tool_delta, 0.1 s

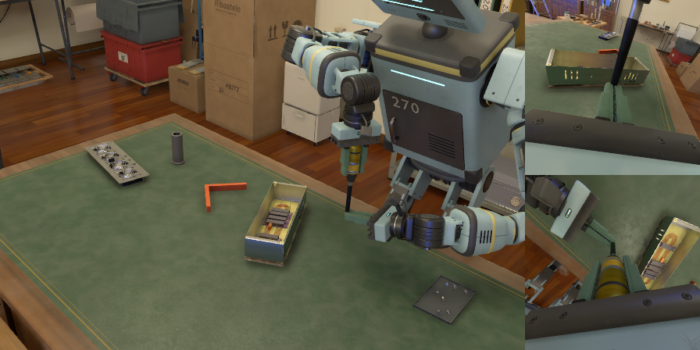R 237 667 1253, 0 100 -2, -95 0 -30, 32. L 244 802 1250, -81 18 57, 57 0 82, 2. Base. Camera 918, 1 48 88, 100 -2 0

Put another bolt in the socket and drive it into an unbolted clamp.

R500500501500500500468 L500500500500500500498 B500500500
